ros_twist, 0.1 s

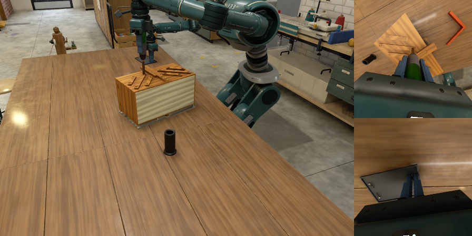R 492 -383 775, 0 1 -100, -45 89 0, 6. L 533 240 1048, 1 0 -100, -34 -94 -1, 31. Base. Camera 506 1301 1373, -9 -84 -53, -99 11 0

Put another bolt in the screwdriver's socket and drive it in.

right_twist: {linear: {x: 0.001, y: 0.003, z: 0.004}, angular: {x: 0.00, y: 0.00, z: 0.00}}
right_gripper: {position: 0.000}
left_twist: {linear: {x: 0.000, y: 0.000, z: 0.000}, angular: {x: 0.00, y: 0.00, z: 0.00}}
left_gripper: {position: 0.001}
cmd_vel: {linear: {x: 0.000, y: 0.000}, angular: {z: 0.00}}
